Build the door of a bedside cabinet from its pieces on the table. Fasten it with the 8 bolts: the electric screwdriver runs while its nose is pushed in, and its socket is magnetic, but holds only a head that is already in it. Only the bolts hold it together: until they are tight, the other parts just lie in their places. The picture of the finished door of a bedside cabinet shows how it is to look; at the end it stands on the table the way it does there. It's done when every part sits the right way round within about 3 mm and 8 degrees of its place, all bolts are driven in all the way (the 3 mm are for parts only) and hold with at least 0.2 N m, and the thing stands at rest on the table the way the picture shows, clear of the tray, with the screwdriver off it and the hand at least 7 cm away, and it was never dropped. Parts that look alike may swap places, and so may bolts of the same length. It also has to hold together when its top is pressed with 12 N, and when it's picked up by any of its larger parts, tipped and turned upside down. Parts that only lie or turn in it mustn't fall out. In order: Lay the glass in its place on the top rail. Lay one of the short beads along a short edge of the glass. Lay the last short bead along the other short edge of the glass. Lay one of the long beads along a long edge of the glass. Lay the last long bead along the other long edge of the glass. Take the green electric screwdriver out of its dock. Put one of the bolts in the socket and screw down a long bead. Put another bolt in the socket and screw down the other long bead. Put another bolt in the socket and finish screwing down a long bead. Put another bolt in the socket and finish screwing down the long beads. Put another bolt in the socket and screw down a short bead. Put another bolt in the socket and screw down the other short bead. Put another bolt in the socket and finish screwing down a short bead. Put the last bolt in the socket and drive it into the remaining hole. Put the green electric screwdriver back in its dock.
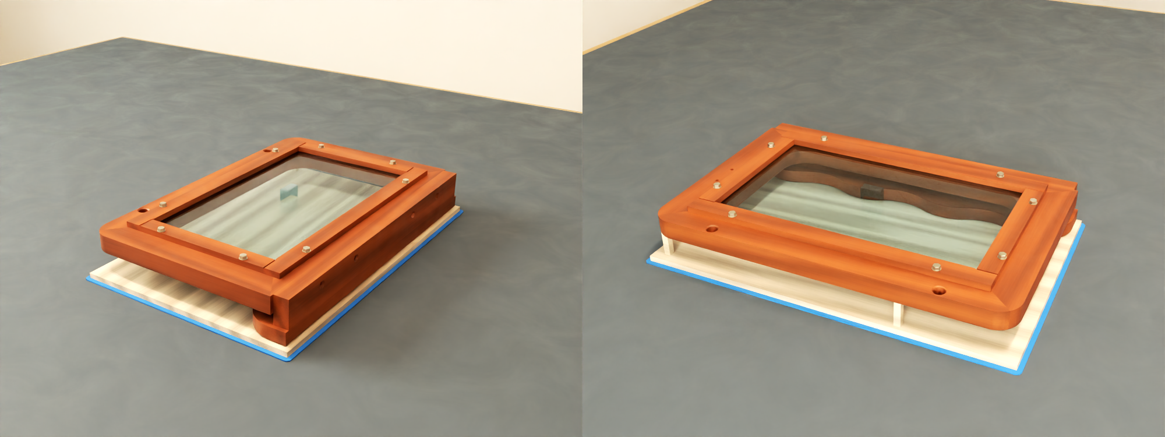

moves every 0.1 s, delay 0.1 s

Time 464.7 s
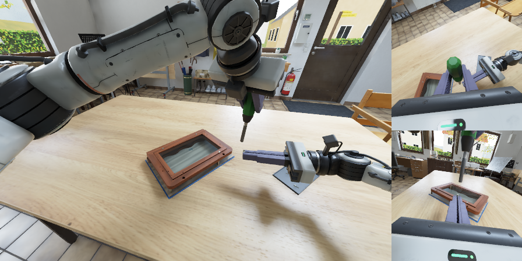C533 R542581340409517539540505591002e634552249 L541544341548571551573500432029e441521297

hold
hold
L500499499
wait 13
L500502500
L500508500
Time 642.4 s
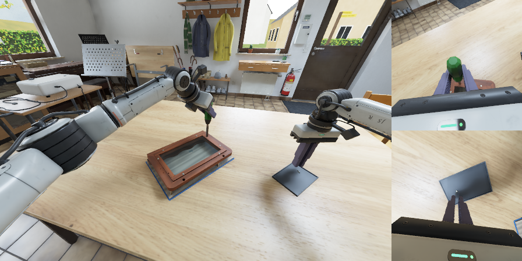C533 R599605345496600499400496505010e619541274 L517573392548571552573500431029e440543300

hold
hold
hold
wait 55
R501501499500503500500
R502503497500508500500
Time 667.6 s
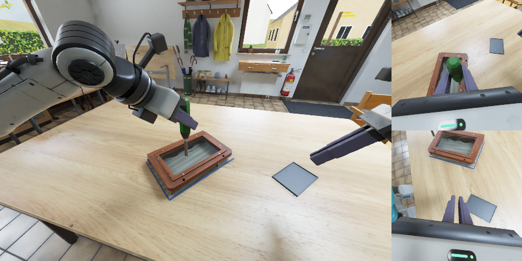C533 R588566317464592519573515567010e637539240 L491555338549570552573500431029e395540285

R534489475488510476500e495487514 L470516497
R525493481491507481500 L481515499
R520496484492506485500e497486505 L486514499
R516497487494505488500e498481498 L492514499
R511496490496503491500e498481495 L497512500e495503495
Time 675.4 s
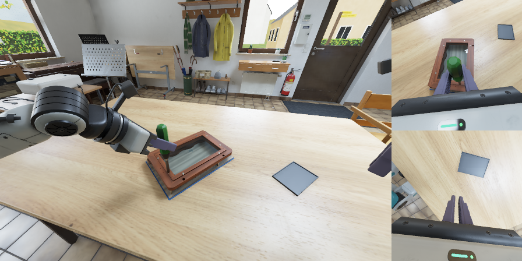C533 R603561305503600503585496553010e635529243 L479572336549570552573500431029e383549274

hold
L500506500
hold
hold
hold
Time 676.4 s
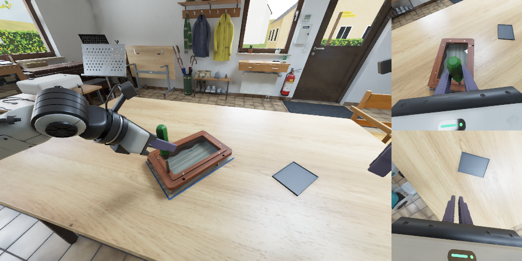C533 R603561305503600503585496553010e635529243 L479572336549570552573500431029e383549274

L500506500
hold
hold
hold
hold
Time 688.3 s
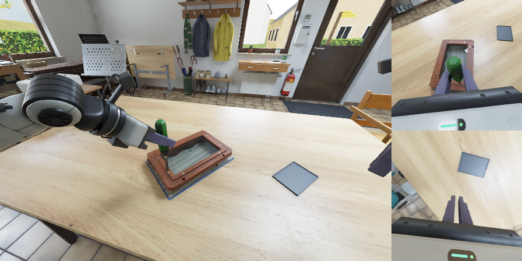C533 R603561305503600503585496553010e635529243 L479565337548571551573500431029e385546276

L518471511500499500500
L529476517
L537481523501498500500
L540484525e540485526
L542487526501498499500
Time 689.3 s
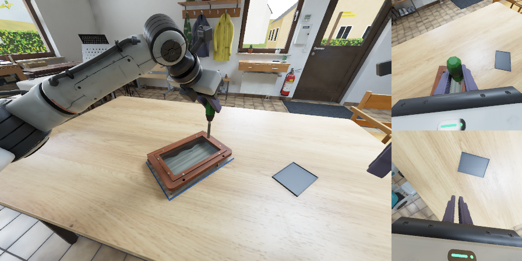C533 R603561305503600503585496553010e635529243 L520550361545572554577500436029e429532299

L542499526
L541500525502498499500
L532501520
L520501513
L509500507
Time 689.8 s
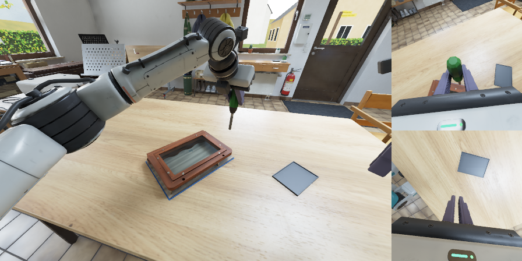C533 R603561305503600503585496553010e635529243 L539550372544571555578500438029e452528298

hold
L500500500500500500500
hold
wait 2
B500500499
R501500498 L502499499 B500500494
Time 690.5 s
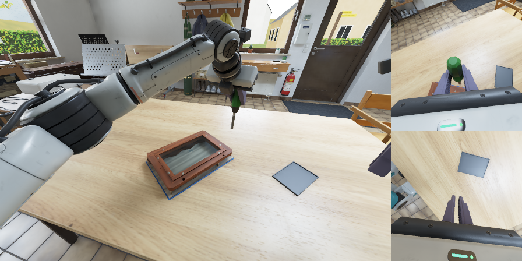C533 R603561305503600503585496553010e635529243 L540550373544571556578500438029e453529298

R505500495500501500500 L508499498500501500500 B500500485
R509500490500503500500e503499487 L516499496500503500500 B500500476
R511500487500504500500e504498482 L521499494500503500500 B500500467
R511499486500504500500e504499482 L522498493501503500500 B500500458
R512500486500504500500e504500482 L521498493501504500500 B500500451
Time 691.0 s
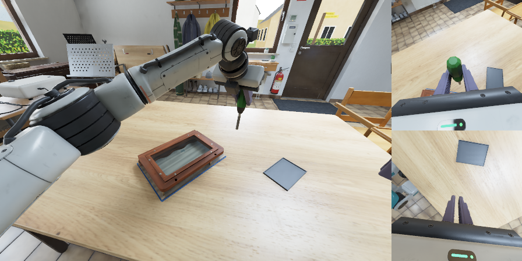C533 R607560300503600503587496549010e637528233 L547550371546571553576500435029e462528297

R511501486500503500500e503500483 L519499493500504500500 B500500444
R504503490499501501500 L517499494500503500500 B500500438
R498504494 L517498494501503500500 B500500433
L515499494 B500500428
R500501500 L512499495500502499500 B500500425
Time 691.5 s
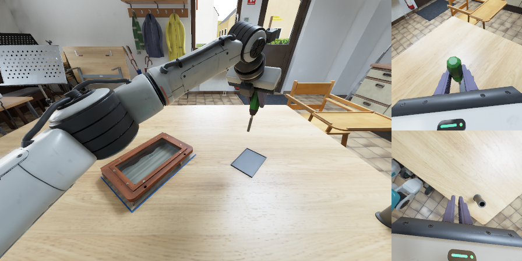C533 R610562295502600502589497546010e638530227 L557550368549571551571501430029e471528294

R502500500500501500500 L510498496 B500500423
R502500500500502500500 L507498497500502500500 B500500422
L505499497 B500500421
B500500422
L498499500 B500500425
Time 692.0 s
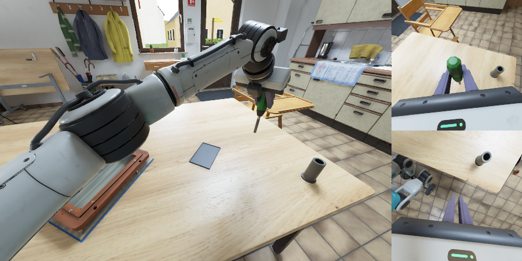C533 R611563295502600502590497544010e638531226 L562550366551571549569500428029e474527293

R499499500 L495499501500499500500 B500500429
R498499500499499500500 L493499502 B500500433
R498500499499498500500 L491499503500499500500 B500500437
R498500499500498500500 L489499504500498499500 B500500444
R500498501500499499500 L487499505500497499500 B500500451
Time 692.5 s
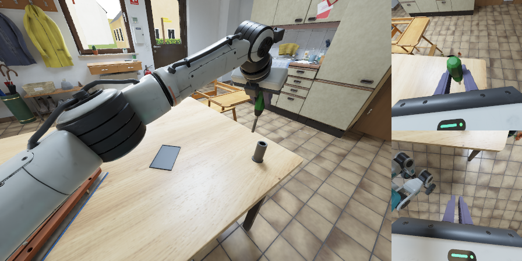C533 R610563295502600501589498546010e638530228 L558550368550571550571500429029e470528294

R503496504500501498500 L483499506500497500500 B500500458
R499495508501500499500e498496507 L481499506500497500500 B500500467
R492497511501498499500e497498513 L480499506500497500500e483499505 B500500476
R488499514500496499500e497498517 L479500506500497500500 B500500484
R488500514500496500500 L478499506500496500500
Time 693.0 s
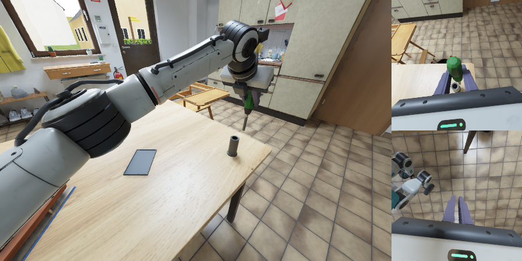C533 R608561299504600503588496548010e636528236 L549550371547571553575500434029e460528297

R489500513500497500500e496498515 L479500505500496500500
R490500511500497500500 L482499504500497500500
R494500507e498501509 L489499503
hold
L500499499
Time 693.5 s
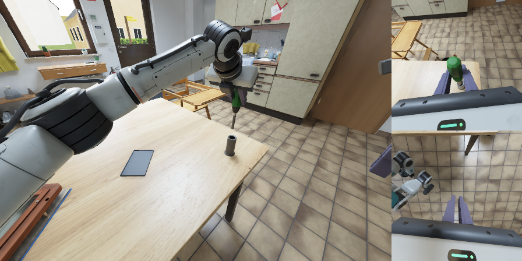C533 R603561305503600502585496552010e635528242 L540550373544571556578500438029e453529298

R499500500e500504502 L499500499
L499499500
R500500500500499500500
hold
hold
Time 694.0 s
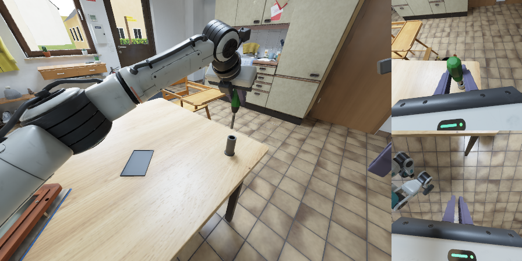C533 R603561305503600503585496553010e635529243 L540550373544571555578500438029e453529298

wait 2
L500501500
L502507502
L504514504
L506522505499501500500
L505527505
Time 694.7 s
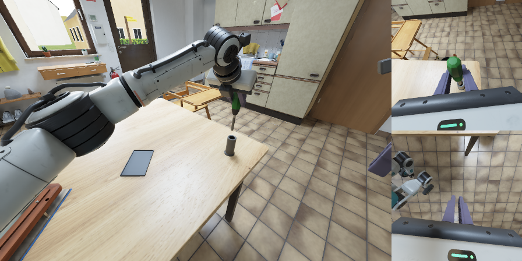C533 R603561305503600503585496553010e635529243 L541555375544571555578500437029e455532298

L503530503
L501531500
L500531500
L500530500
L499525500e496511501
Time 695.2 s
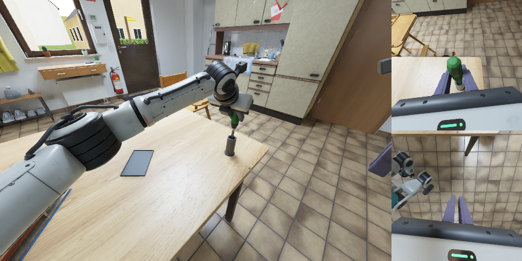C533 R603561305503600503585496553010e635529243 L542572376544571554578500437029e453542299

L499518500
L500509499
hold
hold
hold
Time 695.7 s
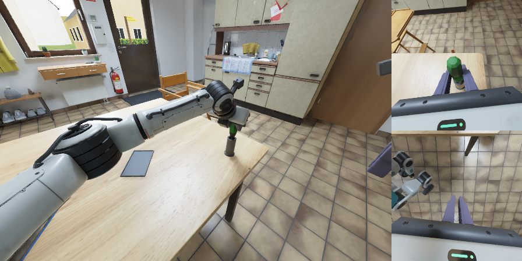C533 R603561305503600503585496553010e635529242 L542580376544571554578500437029e453545299

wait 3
L500500500
L500502500
L500505500
L500505499
L500505499
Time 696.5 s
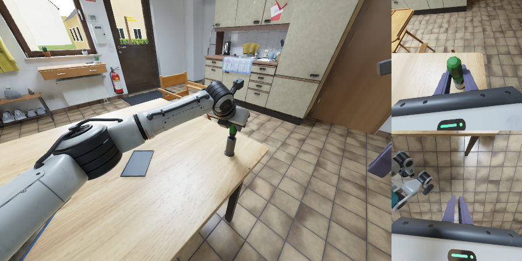C533 R603561305503600503585496553010e635529242 L542581376544571554578500437029e452546299

L499504500
L499504500
L500503500
L500503499
L500502499
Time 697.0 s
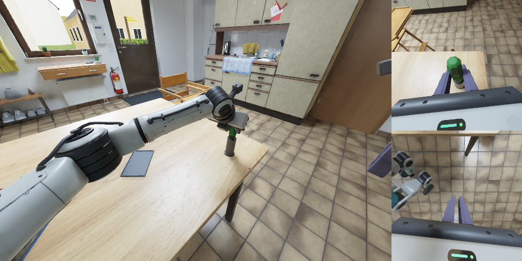C533 R603561305503600503585496553010e635529242 L542584376544571554578500437029e452547299

L500502500
L500503500
L500504499
L500500500
hold
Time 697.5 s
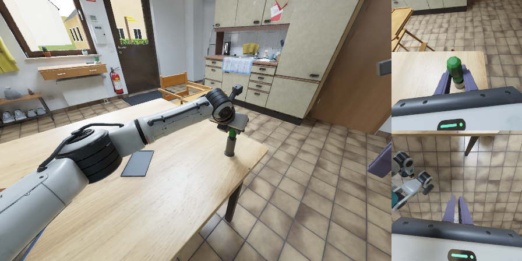C533 R603561305503600503585496553010e635529243 L542584376545571555578500437029e452548299

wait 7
L500500500500500500530
hold
hold
hold
hold
hold
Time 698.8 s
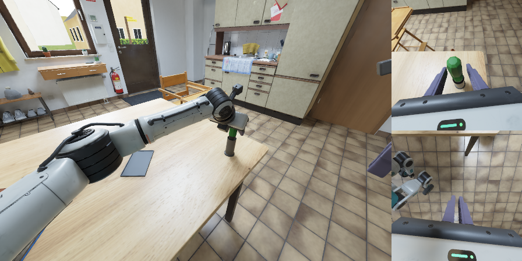C533 R603561305503600503585496553010e635529243 L542584376544571554578500437059e452548299

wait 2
L499499498
L496494494
L493488490
L490482485
L487477481
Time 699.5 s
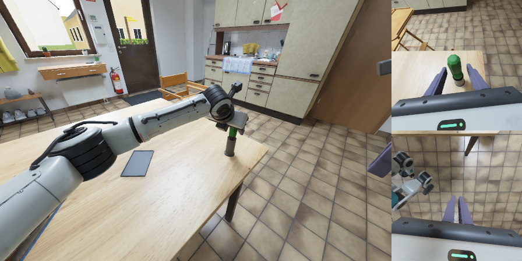C533 R603561305503600503585496553010e635529243 L539579371544571555578500437059e447546300

L486475480
L487475481
L488473482
L489470483
L490466486e491479499
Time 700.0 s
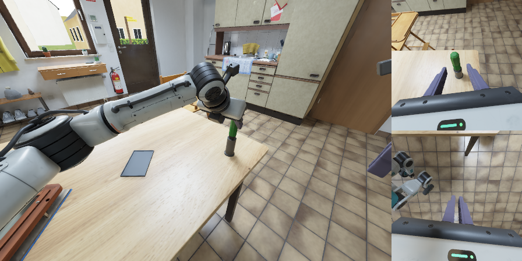C533 R603561305503600503585496553010e635529243 L532564361545571555578500437059e438540300

L491466488
L493472492
L496482495
L499491498
hold
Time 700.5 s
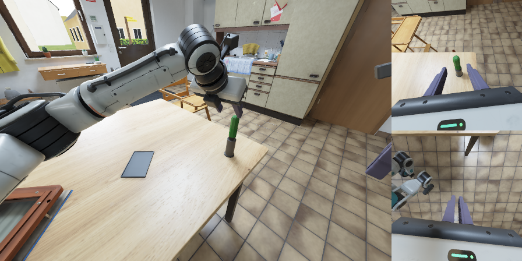C533 R603563305503600503585496553010e635529242 L529553357544571554578500437059e436534300

hold
hold
hold
hold
hold
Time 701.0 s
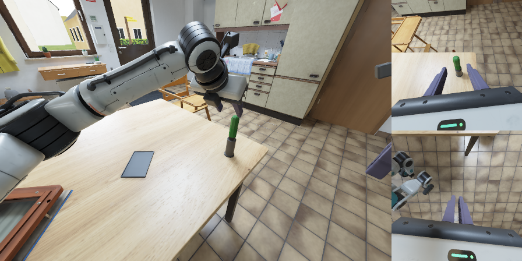C533 R603563305503600503585496553010e635529242 L529553357544571554578500437059e436534300

hold
hold
hold
hold
hold
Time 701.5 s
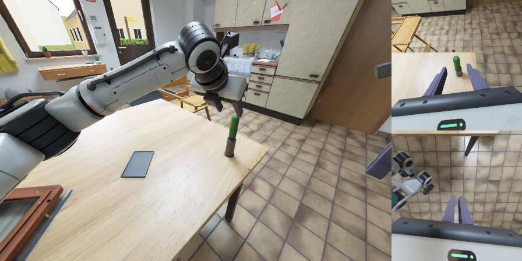C533 R603563305503600503585496553010e635529242 L529553357544571554578500437059e436534300

done
